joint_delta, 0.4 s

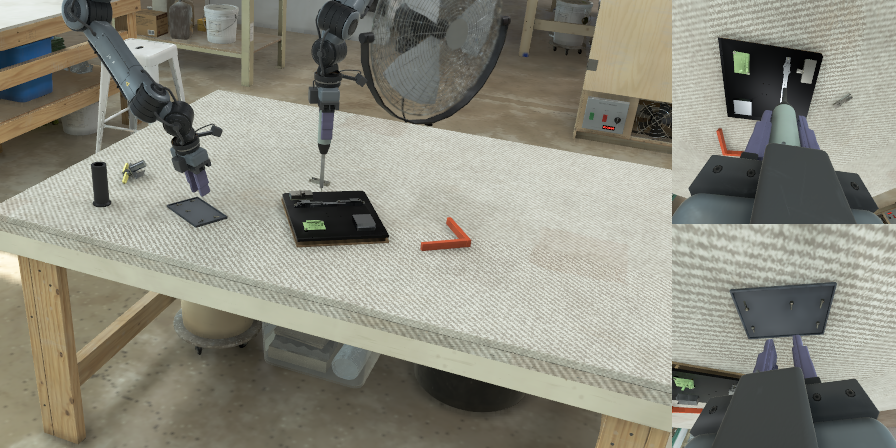R joints -39 13 2 96 -39 -45 134, 139 -231 830, 5 27 -96, -99 10 -2, 25. L joints 74 3 -117 85 -61 -14 38, 376 -17 992, 1 0 -100, -71 70 -1, 35. Torso joints 683. Base. Camera 1470 -1508 1663, -51 73 -45, 80 60 6

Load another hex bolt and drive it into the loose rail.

R472465546477525549538500 L501500501501499500501466
